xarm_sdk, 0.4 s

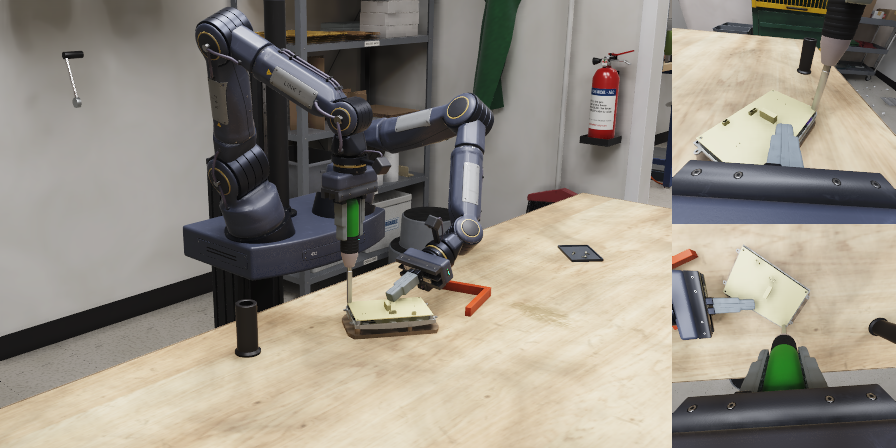R 440 -238 184, 0 0 -100, 1 -100 0, 35. L 495 -169 49, -8 -93 -35, -100 8 1, 0. Base. Camera 1480 -1347 644, -67 69 -28, 72 70 0
right.set_servo_cartesian([440.2, -238.0, 184.2, -179.9, 0.1, 0.6])
right.set_gripper_position(272)
left.set_servo_cartesian([494.9, -169.1, 48.8, 178.8, -69.2, -93.4])
left.set_gripper_position(0)
base.move(0.0, 0.0, 0.0)

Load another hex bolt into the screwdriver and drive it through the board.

right.set_servo_cartesian([439.8, -238.8, 190.5, -180.0, 0.1, 0.6])
right.set_gripper_position(226)
left.set_servo_cartesian([494.4, -167.6, 41.7, 178.6, -68.1, -93.1])
base.move(-0.1, 0.1, 0.0)
